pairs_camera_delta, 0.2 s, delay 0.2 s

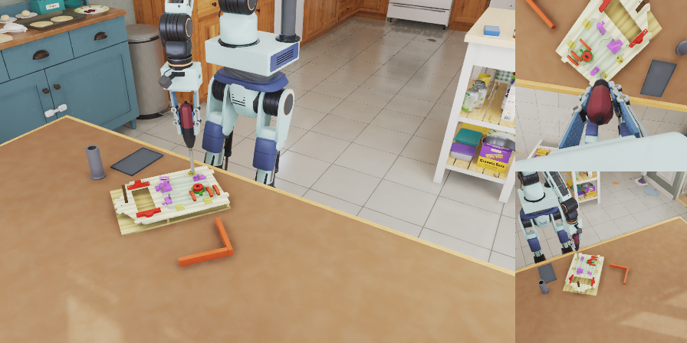R -197 -128 1274, 2 83 55, -99 -5 12, 34. Base. Camera 773, 0 -84 -54

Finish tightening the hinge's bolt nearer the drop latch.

position x=-2 y=+4 z=+3 grip=-34 | base forward=+0 left=+0 turn_left=+0.0
